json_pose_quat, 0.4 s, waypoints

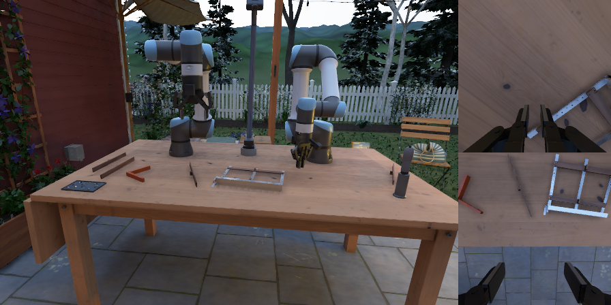R 607 -193 324, 0 1 -100, 0 100 1, 85. L 390 257 87, 0 -1 -100, 67 -74 1, 18. Camera 1563 51 470, -95 -11 -28, -12 99 1
{"right": {"position": [0.607, -0.193, 0.324], "rotation": [0.000, 0.000, -1.000, -0.005], "gripper": 0.085}, "left": {"position": [0.390, 0.257, 0.087], "rotation": [0.007, 0.933, 0.360, 0.000], "gripper": 0.018}}

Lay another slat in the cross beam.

{"right": {"rotation": [0.000, 0.000, -1.000, -0.004]}, "left": {"position": [0.360, 0.353, 0.085], "rotation": [-0.001, 0.846, 0.532, -0.001], "gripper": 0.025}}
